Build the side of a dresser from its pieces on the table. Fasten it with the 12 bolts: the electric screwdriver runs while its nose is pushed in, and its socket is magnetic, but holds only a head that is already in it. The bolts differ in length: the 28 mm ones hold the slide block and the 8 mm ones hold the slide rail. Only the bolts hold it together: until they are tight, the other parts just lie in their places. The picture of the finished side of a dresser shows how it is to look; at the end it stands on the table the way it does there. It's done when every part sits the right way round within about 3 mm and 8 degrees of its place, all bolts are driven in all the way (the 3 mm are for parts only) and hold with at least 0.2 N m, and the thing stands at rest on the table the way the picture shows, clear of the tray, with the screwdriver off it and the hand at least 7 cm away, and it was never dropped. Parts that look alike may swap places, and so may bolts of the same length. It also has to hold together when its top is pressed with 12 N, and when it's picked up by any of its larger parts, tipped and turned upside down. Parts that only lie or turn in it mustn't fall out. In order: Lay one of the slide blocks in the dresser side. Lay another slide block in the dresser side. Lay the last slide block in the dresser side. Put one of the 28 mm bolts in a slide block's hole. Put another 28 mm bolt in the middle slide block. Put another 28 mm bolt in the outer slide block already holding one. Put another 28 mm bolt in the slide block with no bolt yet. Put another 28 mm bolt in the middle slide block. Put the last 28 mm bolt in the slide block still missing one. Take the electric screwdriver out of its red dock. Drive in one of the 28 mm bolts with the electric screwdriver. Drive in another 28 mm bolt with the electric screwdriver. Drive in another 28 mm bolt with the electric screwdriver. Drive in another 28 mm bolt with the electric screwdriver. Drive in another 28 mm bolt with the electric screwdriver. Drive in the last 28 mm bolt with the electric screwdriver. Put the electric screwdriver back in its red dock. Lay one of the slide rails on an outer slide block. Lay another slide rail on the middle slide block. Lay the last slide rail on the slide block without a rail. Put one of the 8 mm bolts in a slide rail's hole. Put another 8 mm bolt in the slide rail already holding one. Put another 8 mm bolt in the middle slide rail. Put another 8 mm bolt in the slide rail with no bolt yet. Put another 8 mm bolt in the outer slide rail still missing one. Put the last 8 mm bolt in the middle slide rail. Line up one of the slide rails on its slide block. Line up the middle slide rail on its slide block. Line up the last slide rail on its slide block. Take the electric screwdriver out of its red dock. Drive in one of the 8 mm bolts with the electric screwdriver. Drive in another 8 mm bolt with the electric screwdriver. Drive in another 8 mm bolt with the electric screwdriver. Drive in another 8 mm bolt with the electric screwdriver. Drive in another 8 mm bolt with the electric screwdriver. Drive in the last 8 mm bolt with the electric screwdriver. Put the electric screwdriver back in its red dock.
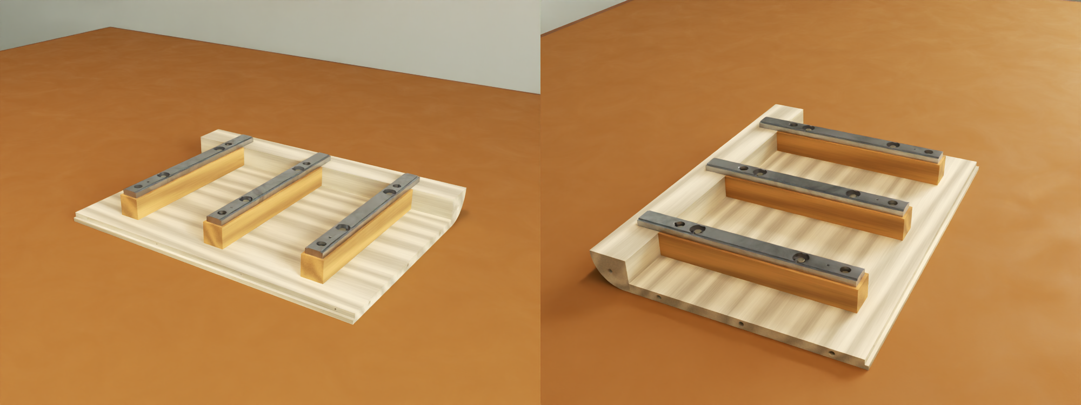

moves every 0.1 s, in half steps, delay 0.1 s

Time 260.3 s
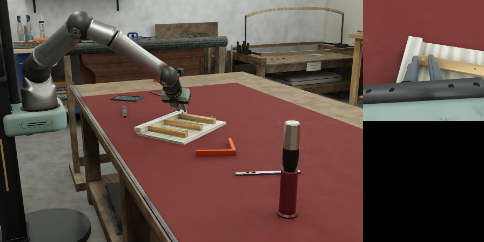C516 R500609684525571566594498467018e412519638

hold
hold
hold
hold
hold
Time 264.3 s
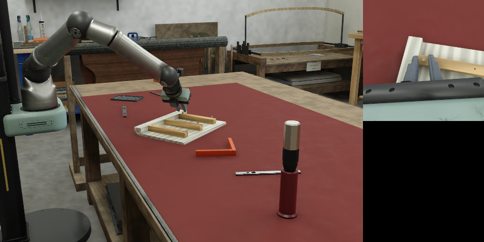C516 R500609684525571566594498467018e412519638

R497492505
R489484517499500502500
R477478531496498502500
R465472549493498503500
R455472564491498503494
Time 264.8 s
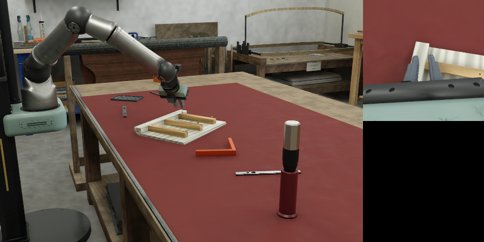C516 R496605690523573564594499467018e410512642

R447476576489496502500
R444482581489496502500
R443486582489498505500
R442490587489496505500
R442492587488496504500
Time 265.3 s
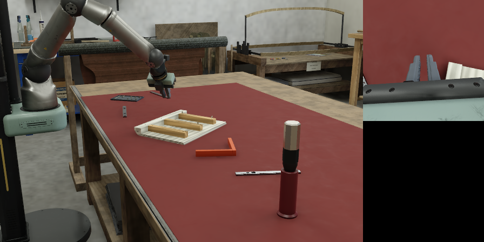C516 R480600713519580557595499470012e404497656

R441494586488496504500
R440498587489496502500
R441502586489496502500
R440502587488496504500
R441504588488498504500
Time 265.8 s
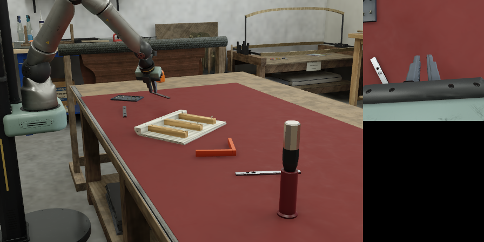C516 R464600737515586548596498474012e400488675

R441506586489498502500
R441508586489496502500
R442508584488496504500
R440508583488496504500
R440510583489496502500
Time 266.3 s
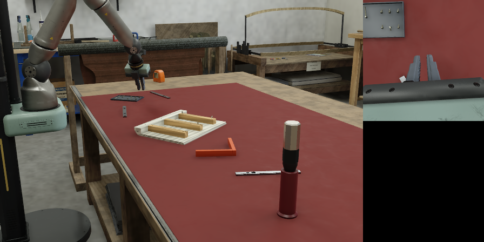C516 R448602760511592538597498477012e396484695

R440514583489498502500
R440516583489498502500
R442518584489496502500
R445524583489496502500
R446530582489498502500
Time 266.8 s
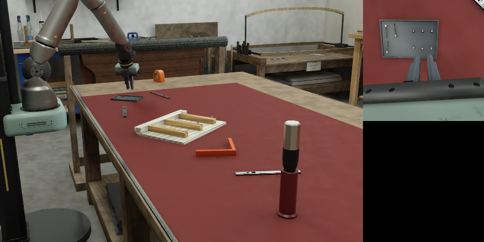C516 R432607783508595529598498480012e392485716

R450534572489498502500
R458536559492498502500
R470534542494498501500
R481526526497498501500
R492516512
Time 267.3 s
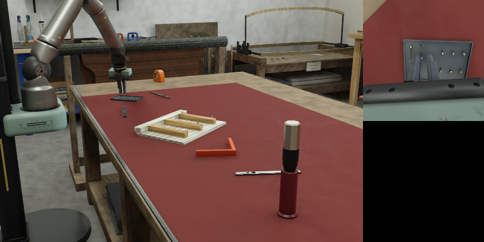C516 R422616797506597522598498481012e391491731

R498508503
hold
hold
R500500500
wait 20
R500502500
R502506501
